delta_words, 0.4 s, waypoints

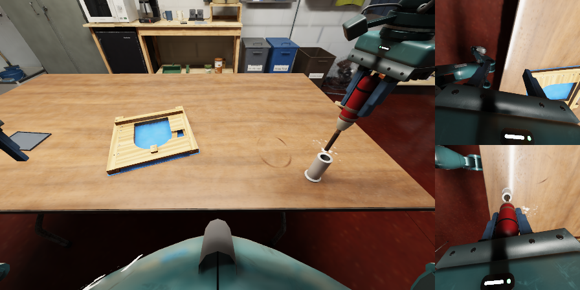R 291 175 301, -1 100 0, -23 0 97, 34. L -419 253 188, -1 100 0, 0 0 100, 70. Base. Head 0 44. Camera 426, 0 69 72, 100 0 0

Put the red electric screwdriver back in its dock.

R left 1 up 1 close 34 L right 0 B496490500
